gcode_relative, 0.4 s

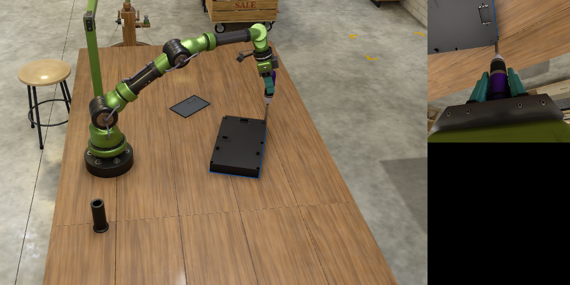R 604 140 956, 29 -8 -96, 26 97 0, 39. Camera 143 -1389 1902, 13 78 -61, 99 -14 3

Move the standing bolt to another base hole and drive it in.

G91 G1 X-0.8 Y-1.9 Z0.2 A0.0 B0.0 C0.0 S29.4
